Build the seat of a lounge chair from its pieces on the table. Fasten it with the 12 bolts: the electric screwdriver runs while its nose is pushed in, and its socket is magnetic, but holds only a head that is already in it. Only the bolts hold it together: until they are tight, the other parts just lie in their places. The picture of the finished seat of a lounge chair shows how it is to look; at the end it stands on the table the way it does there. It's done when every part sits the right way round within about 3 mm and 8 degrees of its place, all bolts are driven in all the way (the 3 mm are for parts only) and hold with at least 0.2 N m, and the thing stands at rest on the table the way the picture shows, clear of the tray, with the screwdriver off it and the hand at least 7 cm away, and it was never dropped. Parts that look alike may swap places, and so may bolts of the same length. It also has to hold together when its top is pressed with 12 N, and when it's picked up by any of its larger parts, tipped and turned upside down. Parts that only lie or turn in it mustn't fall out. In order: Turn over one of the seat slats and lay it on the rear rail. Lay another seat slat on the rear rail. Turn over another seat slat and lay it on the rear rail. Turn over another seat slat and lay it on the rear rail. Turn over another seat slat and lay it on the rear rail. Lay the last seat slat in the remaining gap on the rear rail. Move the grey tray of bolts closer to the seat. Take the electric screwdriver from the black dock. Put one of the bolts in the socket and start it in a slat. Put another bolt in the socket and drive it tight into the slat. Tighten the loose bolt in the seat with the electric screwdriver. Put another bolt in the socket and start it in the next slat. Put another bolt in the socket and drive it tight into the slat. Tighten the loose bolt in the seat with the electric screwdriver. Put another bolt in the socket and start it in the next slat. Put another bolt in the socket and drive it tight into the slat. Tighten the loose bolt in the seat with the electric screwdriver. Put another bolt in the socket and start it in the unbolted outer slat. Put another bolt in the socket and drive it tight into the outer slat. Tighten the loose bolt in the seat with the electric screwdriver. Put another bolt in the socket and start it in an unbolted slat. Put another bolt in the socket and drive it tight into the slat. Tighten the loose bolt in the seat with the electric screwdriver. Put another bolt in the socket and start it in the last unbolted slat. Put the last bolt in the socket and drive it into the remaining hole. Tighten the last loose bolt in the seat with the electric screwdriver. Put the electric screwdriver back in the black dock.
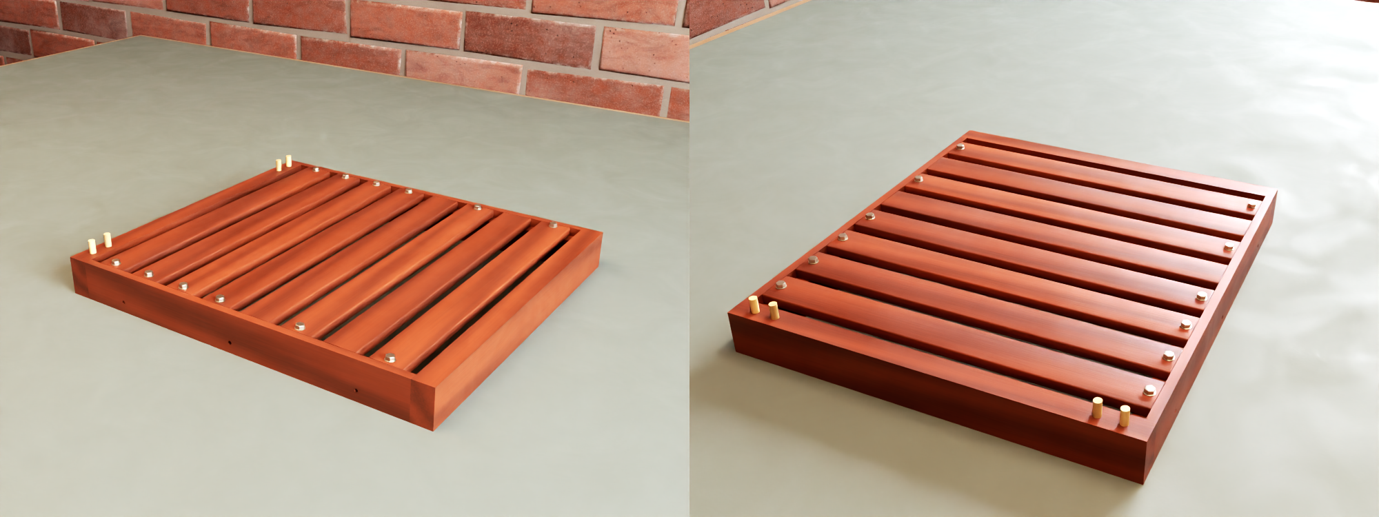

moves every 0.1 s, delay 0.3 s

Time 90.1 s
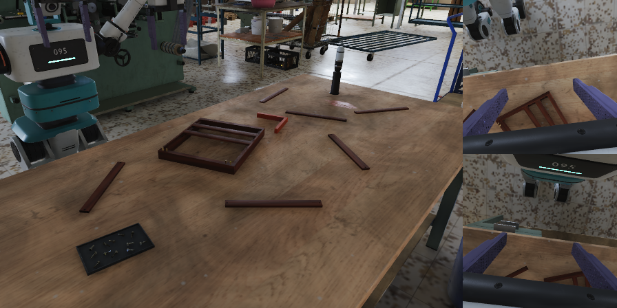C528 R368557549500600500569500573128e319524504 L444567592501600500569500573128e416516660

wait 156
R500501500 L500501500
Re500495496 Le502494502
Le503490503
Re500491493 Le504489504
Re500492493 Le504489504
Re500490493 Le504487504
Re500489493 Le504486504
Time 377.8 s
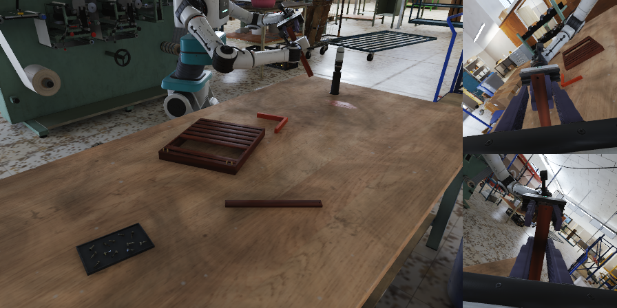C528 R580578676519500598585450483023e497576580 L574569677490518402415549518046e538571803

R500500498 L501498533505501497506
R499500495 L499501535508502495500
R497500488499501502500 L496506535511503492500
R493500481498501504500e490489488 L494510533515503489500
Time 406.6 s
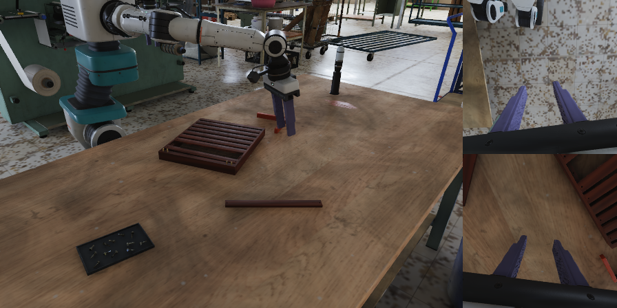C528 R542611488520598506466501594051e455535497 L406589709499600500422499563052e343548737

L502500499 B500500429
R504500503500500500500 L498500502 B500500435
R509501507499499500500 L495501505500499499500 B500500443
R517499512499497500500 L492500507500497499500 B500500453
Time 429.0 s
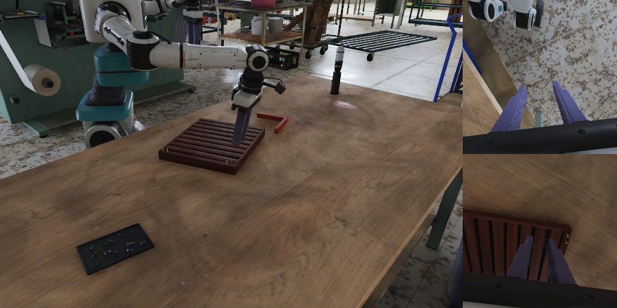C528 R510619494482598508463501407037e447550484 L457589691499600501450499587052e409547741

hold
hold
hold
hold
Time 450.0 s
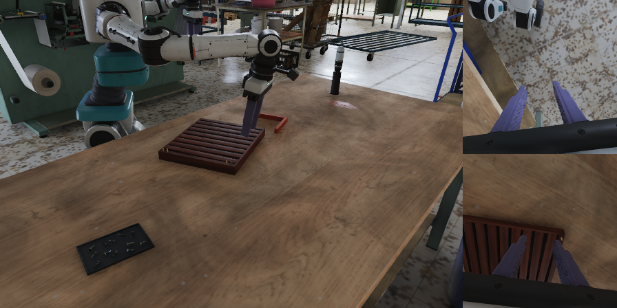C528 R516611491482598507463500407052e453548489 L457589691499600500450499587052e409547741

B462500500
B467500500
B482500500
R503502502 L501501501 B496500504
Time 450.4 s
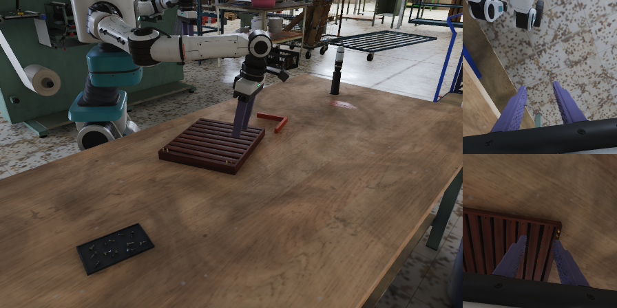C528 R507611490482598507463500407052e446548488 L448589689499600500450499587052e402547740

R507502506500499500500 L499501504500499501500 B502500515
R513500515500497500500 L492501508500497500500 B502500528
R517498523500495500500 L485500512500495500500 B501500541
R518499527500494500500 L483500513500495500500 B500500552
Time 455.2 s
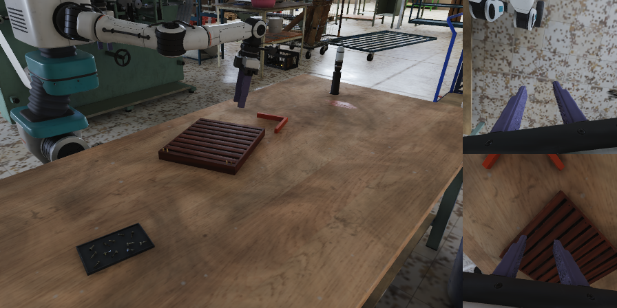C528 R507611549482598496522500402052e457548511 L347589681499600499410499544052e279547696

B436500498
L501500500 B440500498
B445500498
B451500498
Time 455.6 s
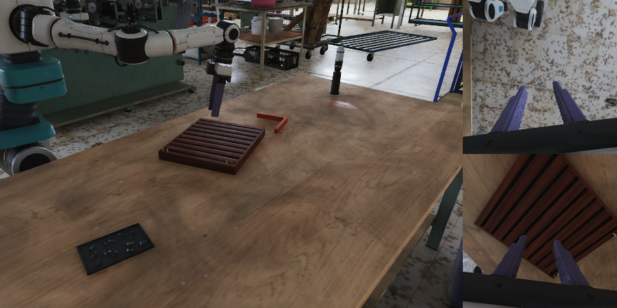C528 R485610527482598496521500402052e434547490 L326589660499600500410499544052e258547676

B458500498
B466500498
R501500502 B474500499
L500501501 B482500500
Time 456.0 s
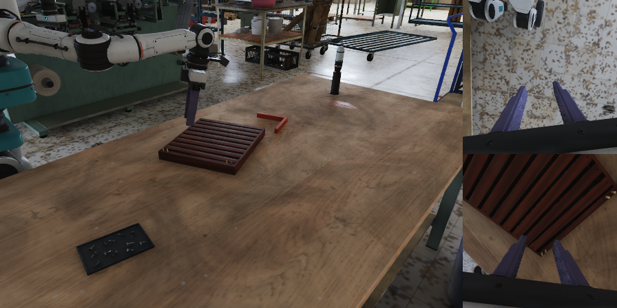C528 R467611509482598497520500402052e416547472 L309589643499600500411499545052e241547660

R501500503 L499501501 B491500500
R500501500 L500500500 B498500495
R499501494500501500500 L505500500500501500500 B500500487
R498501485500503500500 L510500499500503500500 B500500481
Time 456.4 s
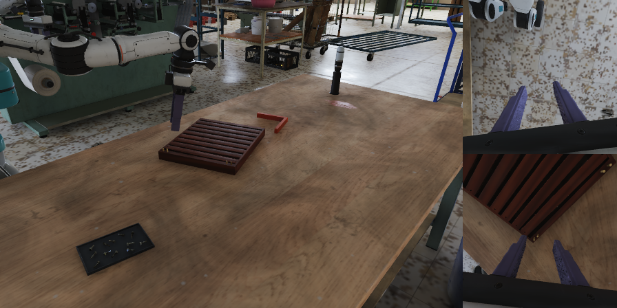C528 R458610500482598497520500402052e407547463 L300589635499600500411499545052e232547651

R498500486 L508500498 B500500485
R500500499 L501500499500500500500
R502499512500498500500 L493501502500498500500
R502499514500497500500 L490500502500498500500
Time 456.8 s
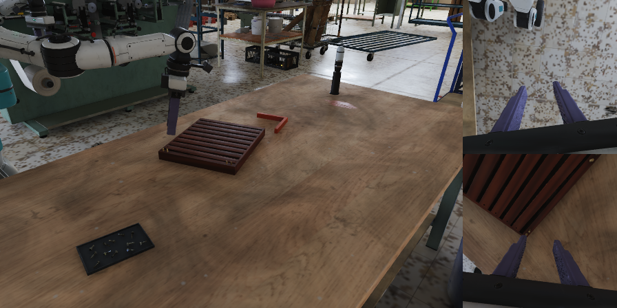C528 R456611491482598497515500401052e403547456 L305589634499600500413499550052e238547653

R501500509 L494500501
hold
L500500500
hold
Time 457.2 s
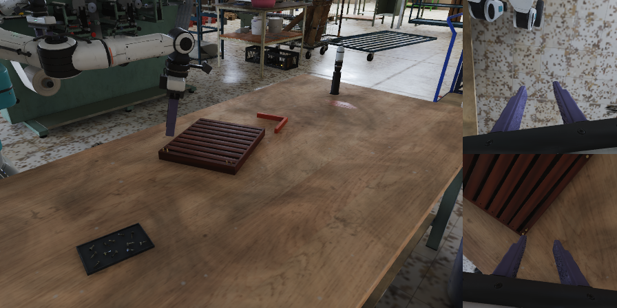C528 R456610492482598498515501401052e404547457 L305589634499600500413499550052e238547653

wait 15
R500500498500500500540
R499500495500499500540
R498501489500498499540
R497502481501497499540
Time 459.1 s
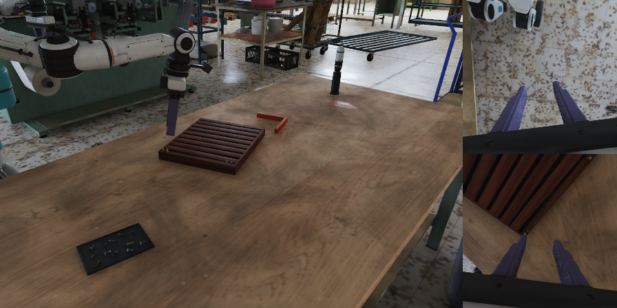C528 R457611493482598498516501401052e404548458 L304589634499600500413499549052e237547653

R496503473501497499540
R495503466501496498540
R494503461501495498530
R494502458502494498500
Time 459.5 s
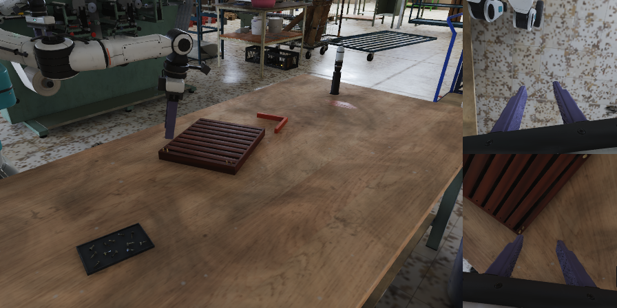C528 R456611488483598497518501402076e402547453 L304589634499600500413499549052e237547653

R494503457502494498500
R494504457501494498500
R493504457501494497500
R493503456501494497500
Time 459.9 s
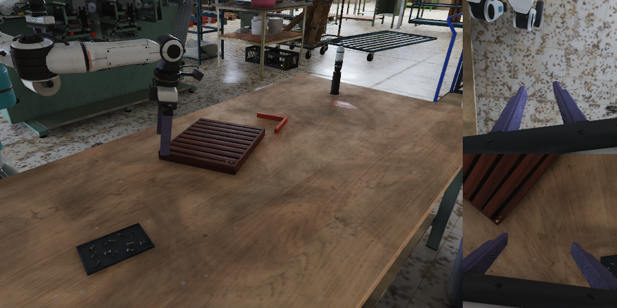C528 R454612471486599498526502403124e395545441 L304589634499600500413499549052e237547653

R494503456501494498500
R494503456501494498500
R494503456500494498500
R494502457500495497500
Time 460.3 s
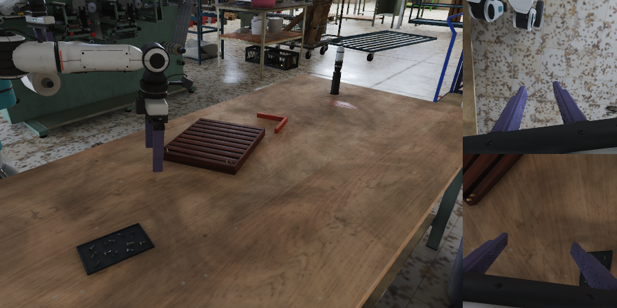C528 R451614452490599499535503406124e386540431 L304589634499600500413499549052e237547653

R495503458501495497500
R494503456501494498500
R493503457500494498500
R493504458500494497500
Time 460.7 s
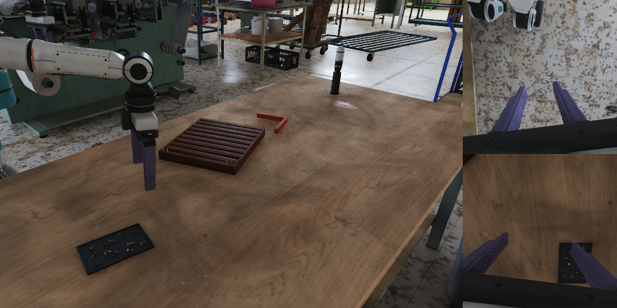C528 R448615433493600499543502410124e379535425 L304589634499600500413499549052e237547653

R493505460500494497500e492500495
R493507464500495498500 Le500500500
R494509471500496499500e498502498
R495510478500498499500
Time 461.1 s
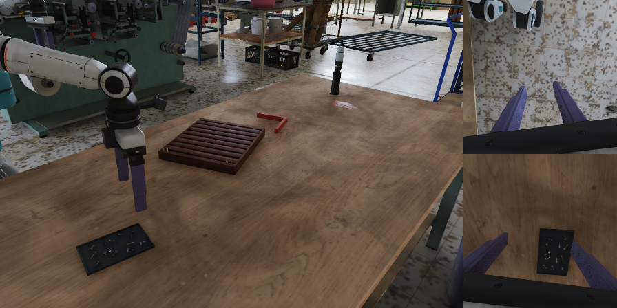C528 R446617414497600500551502414124e375532422 L304589634499600500413499549052e237547653

R497510487500499499500
R497507493
R498505498
hold
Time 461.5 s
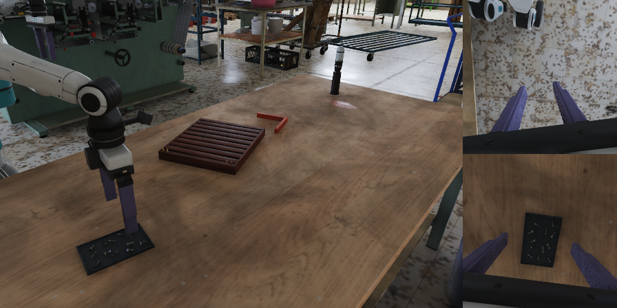C528 R443621401499600501556501417124e374533421 L304589634499600500413499549052e237546653

hold
hold
hold
hold
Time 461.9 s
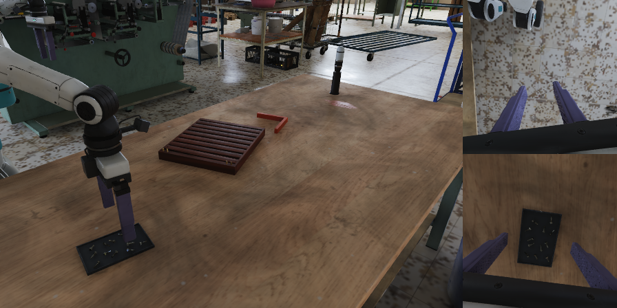C528 R442623399500600501557501418124e374533421 L304589634499600500413499549052e237546653

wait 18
R500501499
R498504499
R496508499
R494514497
R493519497500499500500
R494522498
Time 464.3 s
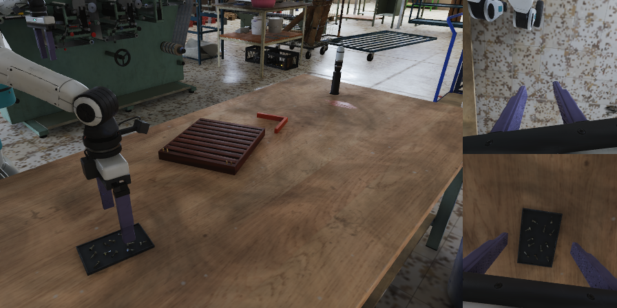C528 R442624399500600501557501418124e374534421 L304589634499600500413499549052e237546653

R495523498
R497520498
R499516499
R500512500
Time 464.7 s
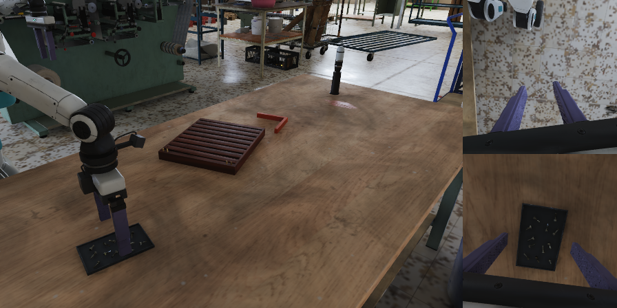C528 R439633398500600501557501418124e374534421 L304589634499600500413499549052e237546653

R501509500
R500506500
R500504499
hold
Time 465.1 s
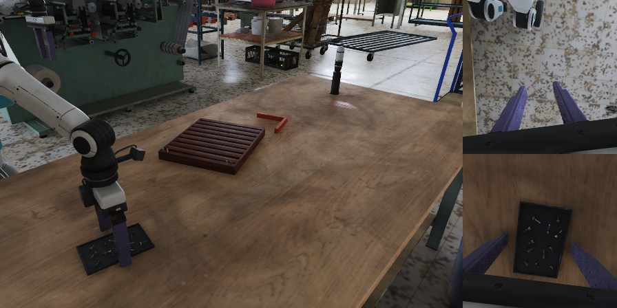C528 R438639398500600501557501418124e377537423 L304589634499600500413499549052e237546653

hold
R499502500500500500500
hold
hold
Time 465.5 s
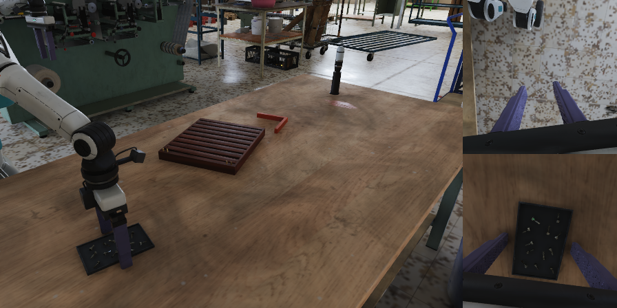C528 R438640398500600500557500418124e378537423 L304589634499600500413499549052e237546653

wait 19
R500501500
R500500500
R500499500
hold
hold
R500500500500500500460
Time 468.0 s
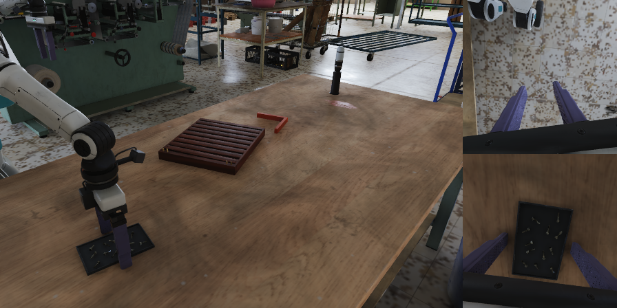C528 R438640398500600500557500418124e377537423 L304589634499600500413499549052e237546653

R500500500500500500460
R500500500500500500460
R500500501500500500460
R500500501500500500460
R500500501500500500490
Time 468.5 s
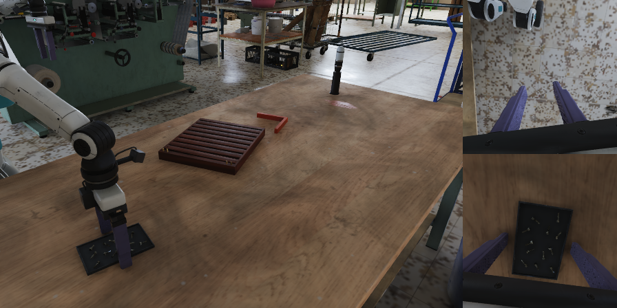C528 R438640398500600500557500418113e377537423 L304589634499600500413499549052e237546653

R500500500500500500490
R500500500500500500490
hold
hold
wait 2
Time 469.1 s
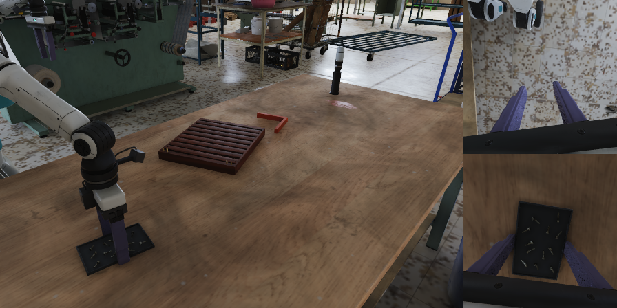C528 R438640398500600500557500418096e377537423 L304589634499600500413499549052e237546653

hold
hold
hold
R500500500
hold
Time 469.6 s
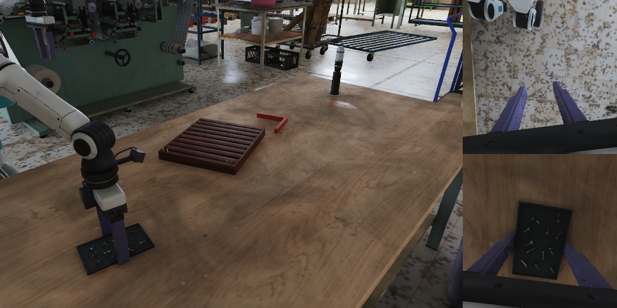C528 R438640398500600500557500418096e377537423 L304589634499600500413499549052e237546653

R500500500
hold
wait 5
R500498500
R500495500
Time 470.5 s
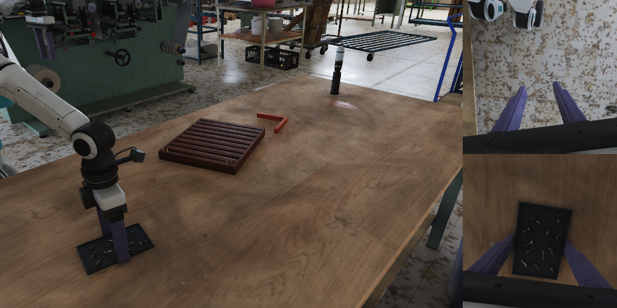C528 R438640398500600500557500418096e377537423 L304589634499600500413499549052e237546653

R500490500
R500484500
R500478500
R500473499
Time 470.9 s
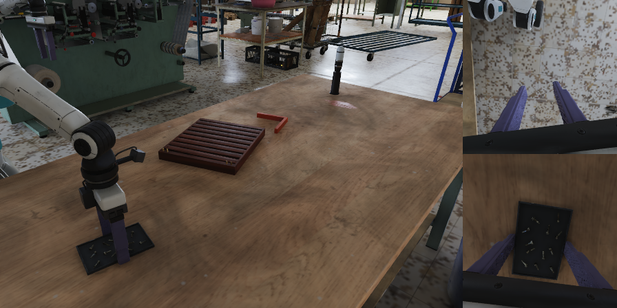C528 R438640398500600500557501418096e377536423 L304589634499600500413499549052e237546653

R500472499
R500475500
R500480501
R500483500e495500497
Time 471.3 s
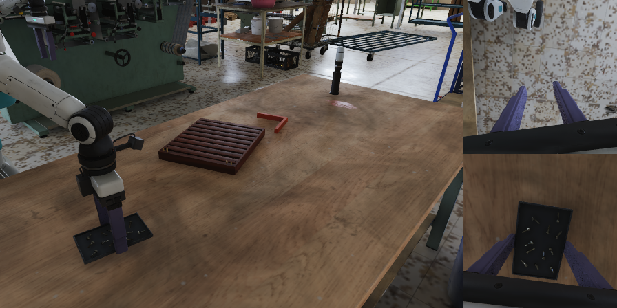C528 R438631397500600500557500418096e374534421 L304589634499600500413499549052e237546653

R500487501
R499491501
hold
hold
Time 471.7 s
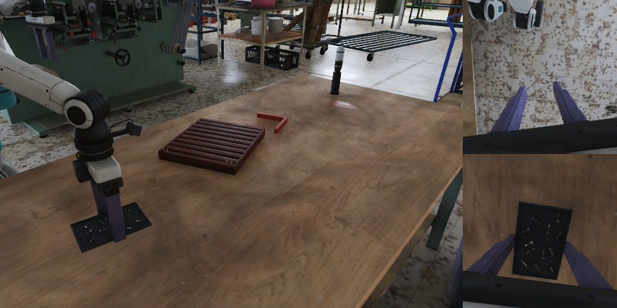C528 R438624397500600500557500418096e371532419 L304589634499600500413499549052e237547653

hold
hold
hold
hold
hold
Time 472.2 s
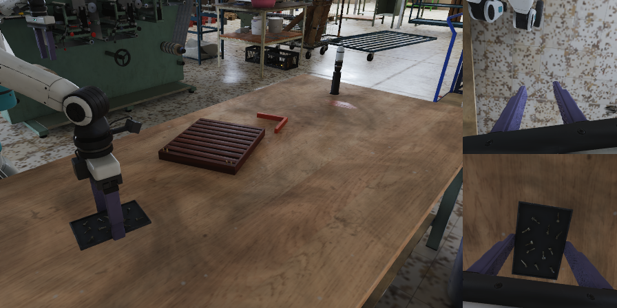C528 R438623398500600500557500418096e370532419 L304589634499600500413499549052e237548653

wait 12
R499496501500499500500
R499496503500498500500
R498496505500496500500
R496496508500494500500
R494496511500492500500
R493496513500491500500
